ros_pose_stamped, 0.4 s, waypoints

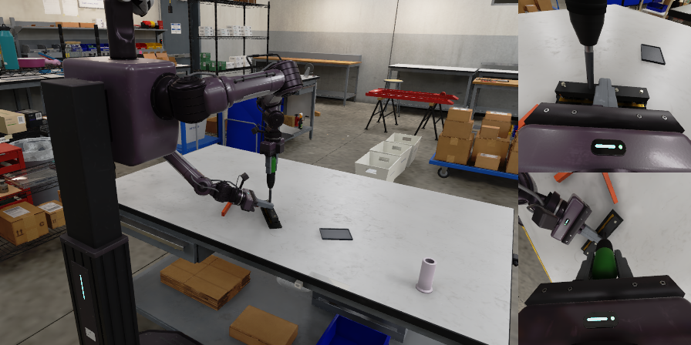R 561 -185 205, 0 1 -100, 100 0 0, 34. L 541 -197 55, 65 -67 -35, -72 -69 0, 0. Base. Camera -656 -905 719, 79 50 -35, 54 -84 2
right_pose: {position: {x: 0.5612, y: -0.1851, z: 0.2054}, orientation: {x: -0.708, y: -0.706, z: -0.003, w: 0.003}}
right_gripper: {position: 0.0336}
left_pose: {position: {x: 0.5412, y: -0.1971, z: 0.0549}, orientation: {x: 0.757, y: -0.322, z: 0.523, w: 0.223}}
left_gripper: {position: 0.0000}
base: {forward: 0.0000, left: 0.0000, turn_left: 0.000}

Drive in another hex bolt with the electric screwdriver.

right_pose: {position: {x: 0.5613, y: -0.1872, z: 0.1994}, orientation: {x: -0.708, y: -0.706, z: -0.001, w: -0.002}}
right_gripper: {position: 0.0179}
left_pose: {position: {x: 0.5401, y: -0.1952, z: 0.0463}, orientation: {x: 0.763, y: -0.326, z: 0.514, w: 0.218}}
base: {forward: 0.0000, left: -0.0001, turn_left: 0.000}
